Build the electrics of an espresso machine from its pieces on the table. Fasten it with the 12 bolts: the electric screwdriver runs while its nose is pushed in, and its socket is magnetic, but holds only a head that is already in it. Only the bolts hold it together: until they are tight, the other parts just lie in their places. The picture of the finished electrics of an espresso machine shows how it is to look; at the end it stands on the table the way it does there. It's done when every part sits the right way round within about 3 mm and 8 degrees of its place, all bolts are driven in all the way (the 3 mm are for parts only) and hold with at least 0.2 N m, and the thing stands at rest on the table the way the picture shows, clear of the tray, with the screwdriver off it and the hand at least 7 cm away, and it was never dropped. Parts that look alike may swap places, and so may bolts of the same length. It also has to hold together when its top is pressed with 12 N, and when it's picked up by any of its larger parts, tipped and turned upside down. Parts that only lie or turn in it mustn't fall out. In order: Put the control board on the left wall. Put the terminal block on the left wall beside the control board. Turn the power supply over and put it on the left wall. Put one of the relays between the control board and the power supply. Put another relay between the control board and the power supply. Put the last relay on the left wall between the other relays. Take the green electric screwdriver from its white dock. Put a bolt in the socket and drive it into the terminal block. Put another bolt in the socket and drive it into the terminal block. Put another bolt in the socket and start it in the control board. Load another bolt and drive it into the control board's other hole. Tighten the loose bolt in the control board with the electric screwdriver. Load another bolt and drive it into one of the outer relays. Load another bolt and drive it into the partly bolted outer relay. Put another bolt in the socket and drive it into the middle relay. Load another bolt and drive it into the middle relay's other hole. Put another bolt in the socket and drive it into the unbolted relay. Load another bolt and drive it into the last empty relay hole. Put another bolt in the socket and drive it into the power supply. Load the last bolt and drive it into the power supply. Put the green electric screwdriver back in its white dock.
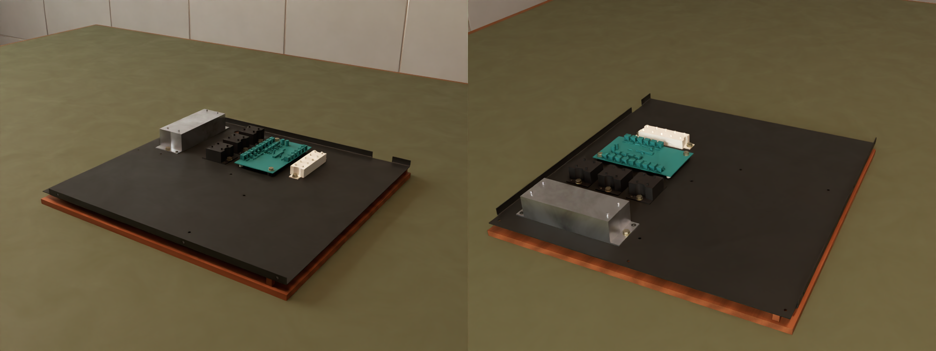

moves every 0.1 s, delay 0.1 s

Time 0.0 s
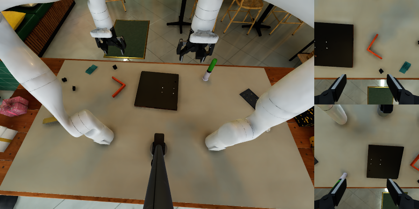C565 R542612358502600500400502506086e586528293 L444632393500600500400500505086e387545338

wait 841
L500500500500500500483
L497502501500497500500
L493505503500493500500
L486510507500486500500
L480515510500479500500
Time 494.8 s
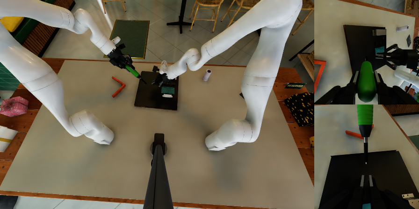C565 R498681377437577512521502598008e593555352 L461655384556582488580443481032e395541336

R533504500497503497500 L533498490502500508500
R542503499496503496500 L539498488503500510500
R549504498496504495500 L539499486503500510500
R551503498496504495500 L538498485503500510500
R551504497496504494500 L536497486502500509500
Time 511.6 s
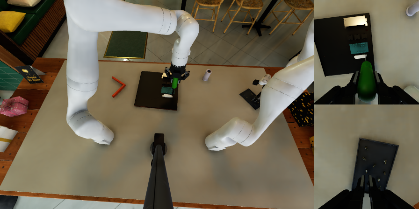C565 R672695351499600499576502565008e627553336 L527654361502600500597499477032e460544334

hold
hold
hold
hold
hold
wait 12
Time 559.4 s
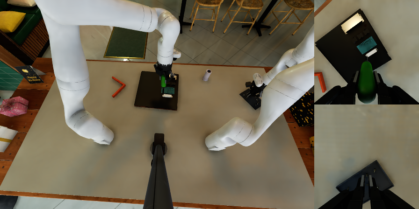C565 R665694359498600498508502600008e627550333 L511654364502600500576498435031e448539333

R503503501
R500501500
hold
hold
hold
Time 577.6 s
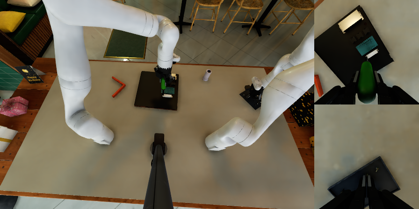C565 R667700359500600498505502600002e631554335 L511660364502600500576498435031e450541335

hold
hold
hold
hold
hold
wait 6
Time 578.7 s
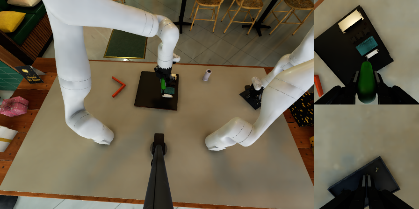C565 R667700359500600498505502600002e631554335 L511660364502600500576498435031e450541335

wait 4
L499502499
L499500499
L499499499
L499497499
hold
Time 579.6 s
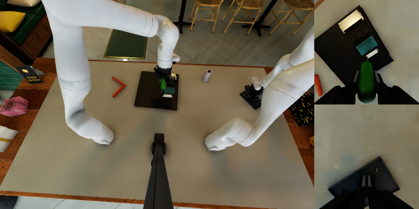C565 R667700359500600498505502600002e631554335 L511660363502600500576499435031e450541334

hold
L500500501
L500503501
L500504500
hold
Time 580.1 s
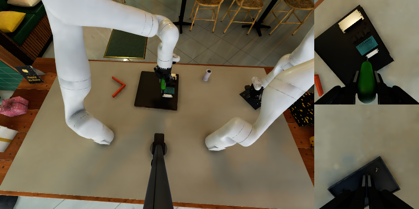C565 R667700359500600498505502600002e631554335 L511660364502600500576498435031e450541335

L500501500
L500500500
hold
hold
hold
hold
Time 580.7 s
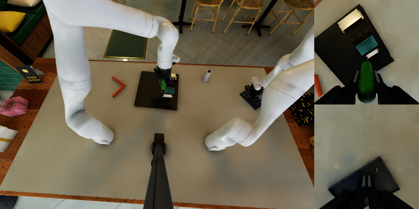C565 R667700359500600498505502600002e631554335 L511661364502600500576498435031e450541335

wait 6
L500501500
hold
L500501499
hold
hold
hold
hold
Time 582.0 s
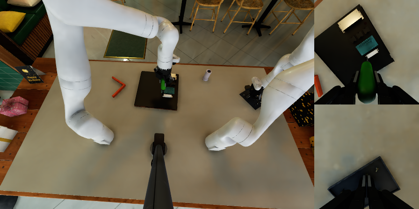C565 R667700359500600498505502600002e631554335 L511661363502600500576499435031e450541334

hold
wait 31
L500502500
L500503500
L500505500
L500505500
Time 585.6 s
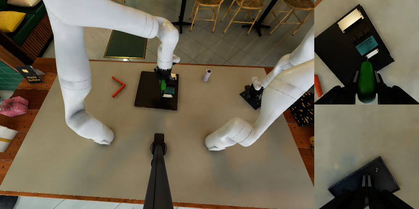C565 R667700359500600498505502600002e631554335 L511661363502600500576499435031e450541335

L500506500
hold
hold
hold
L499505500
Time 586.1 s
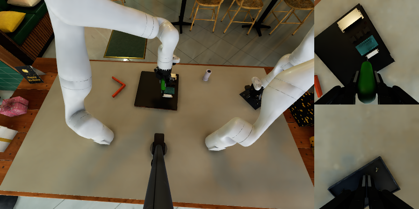C565 R667700359500600498505502600002e631554335 L511662364502600500576499435031e451541335

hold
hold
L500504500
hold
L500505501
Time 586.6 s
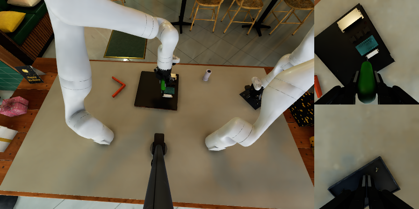C565 R667700359500600498505502600002e631554335 L511662364502600500576499435031e450541335

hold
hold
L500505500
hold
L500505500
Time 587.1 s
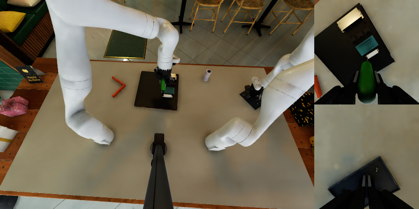C565 R667700359500600498505502600002e631554335 L511662364501600499576499435031e451541336

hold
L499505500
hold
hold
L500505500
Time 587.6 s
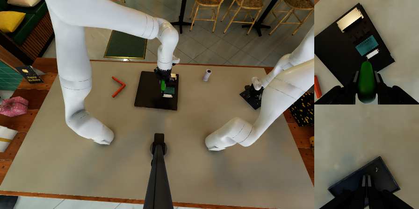C565 R667700359500600498505502600002e631554335 L511663364502600500576499435031e451541335

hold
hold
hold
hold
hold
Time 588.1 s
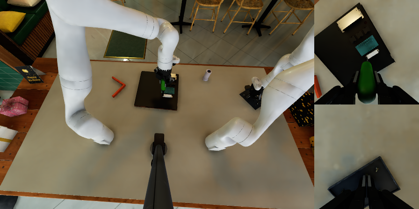C565 R667700359500600498505502600002e631554335 L511663364501600500576499436032e451542336

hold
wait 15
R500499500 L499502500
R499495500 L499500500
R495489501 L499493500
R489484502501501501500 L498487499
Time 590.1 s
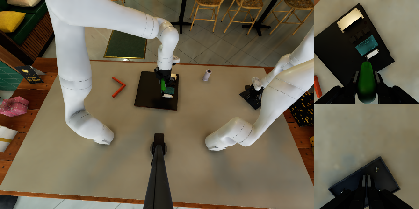C565 R667700358500600498505502600002e631554335 L511662364502600500576499435032e451541335

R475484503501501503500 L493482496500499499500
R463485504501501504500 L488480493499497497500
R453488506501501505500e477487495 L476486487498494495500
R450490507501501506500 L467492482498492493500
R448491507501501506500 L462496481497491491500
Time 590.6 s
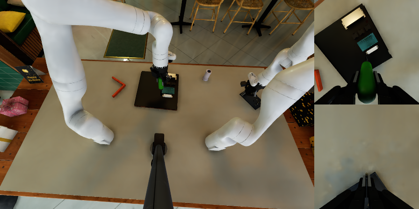C565 R652692361494600500507500600002e621547331 L505655360506600498579495439032e442536329

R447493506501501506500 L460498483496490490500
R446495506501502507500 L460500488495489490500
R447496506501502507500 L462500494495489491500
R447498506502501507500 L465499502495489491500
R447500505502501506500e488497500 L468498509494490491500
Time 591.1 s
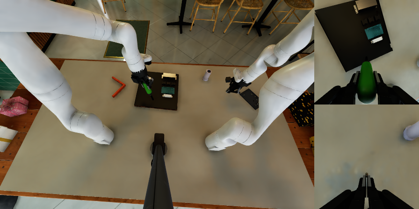C565 R623689364483599502510500599002e612542328 L484655352524597495587476456032e424529311

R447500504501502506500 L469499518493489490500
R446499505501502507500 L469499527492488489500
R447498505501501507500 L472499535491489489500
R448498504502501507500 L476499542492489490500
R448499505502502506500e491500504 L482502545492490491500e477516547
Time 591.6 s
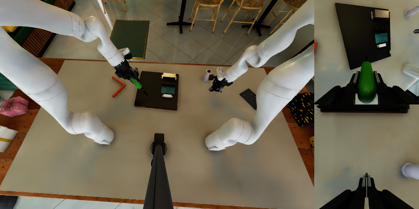C565 R593688367472596504513499599002e606541329 L467654364543589490587455479032e416530316

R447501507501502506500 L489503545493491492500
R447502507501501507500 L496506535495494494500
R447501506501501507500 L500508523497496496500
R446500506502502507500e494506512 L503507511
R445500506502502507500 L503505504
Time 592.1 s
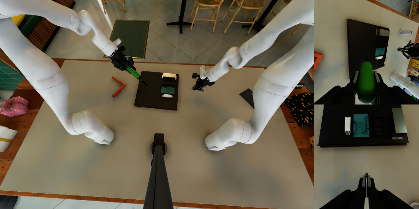C565 R565689371461592507516499599002e601543333 L462657383556582486582443497032e407539337

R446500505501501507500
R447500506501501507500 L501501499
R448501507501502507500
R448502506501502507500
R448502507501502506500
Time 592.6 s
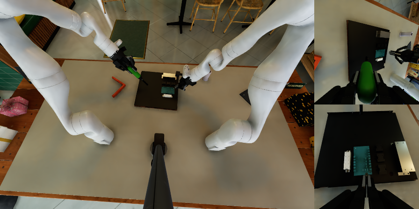C565 R535689374451587510519500598002e598548343 L463659384556582487582443497032e407540339

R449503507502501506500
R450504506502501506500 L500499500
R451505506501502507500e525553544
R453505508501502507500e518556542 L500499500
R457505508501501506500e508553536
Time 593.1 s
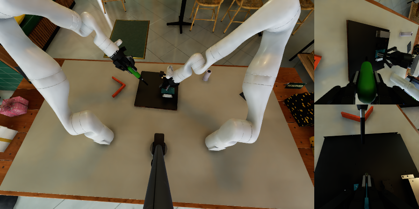C565 R507692377442581512521500598002e603566361 L463659384556582487582443497032e407540339

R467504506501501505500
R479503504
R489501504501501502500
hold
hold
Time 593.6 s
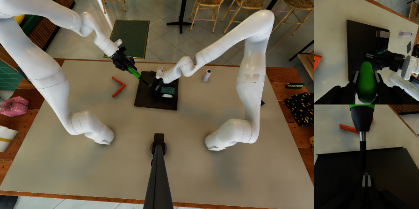C565 R492694379437577514522501597002e603583372 L463659384556582487582443497032e407540339

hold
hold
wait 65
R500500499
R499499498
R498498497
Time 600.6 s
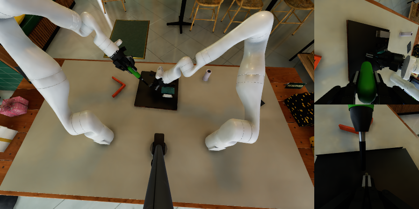C565 R492694379437576514523501597002e604584373 L463659384556582487582443497032e407540339

R497497497
R497496497
R497494498
R497495500
R498496501
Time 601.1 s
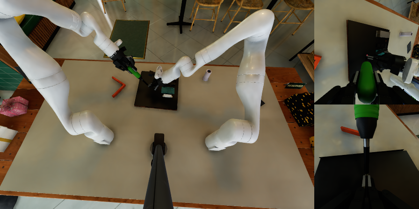C565 R490691378437576514523500597002e602582372 L463659384556582487582443497032e407540339

R498498500
R498498500
R499499499502503499500
R499499499504506499500e500513507
R499500499505508499500
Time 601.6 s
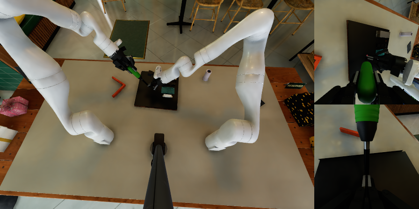C565 R490691378438577517526499597002e601581371 L463659384556582486582443497032e407540339

R498499500506508499500
R499499500506508499500
R499500500506508499500
R499500499505508499500
R499500499505508499500
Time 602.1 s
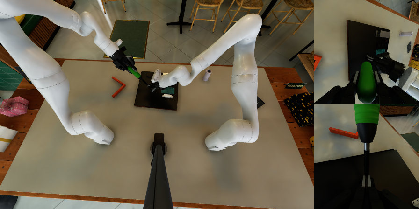C565 R489691378444575534540488591002e596588376 L463659384556582487582443497032e407540339

hold
hold
R499500500501500500500
hold
hold
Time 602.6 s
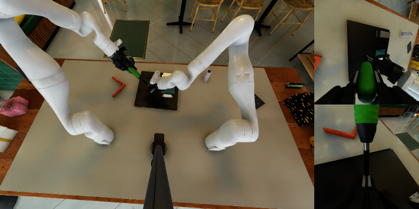C565 R489691377446574541545484588002e590589377 L463659384556582487582443497032e407540339

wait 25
R500500500500500500514
R500500500500500500503
hold
R501499499
R502497498
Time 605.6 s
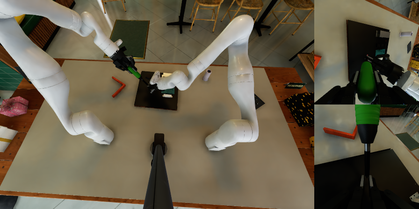C565 R489691377446574541545484588008e590590377 L463659384556582487582443497032e407540339

R505494497498498500500e511494497 L498497501
R507491497497497500500 L495494501
R508490498496495501500 L494492501
R507490497495492501500 L494492501
R508491499494492501500 L496494501
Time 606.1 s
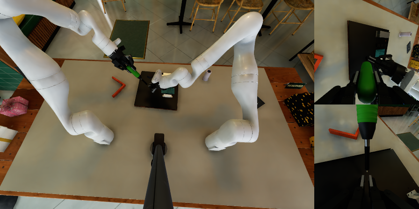C565 R491687375444575536541487590008e596585374 L462657384556582487582443497032e407539338

R507492499494492501500
R507494499494492501500
R506494499494492501500e509476482
R505494499495493501500
R504494500496495501500
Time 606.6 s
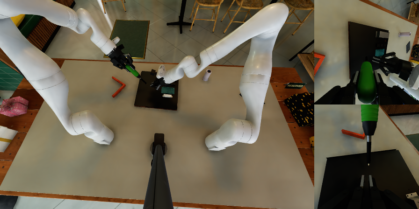C565 R495683374439577519527497596008e605573366 L461656385556582487582443497032e407539337

R502496500497496501500
R502497500
R501498501499499501500
hold
hold
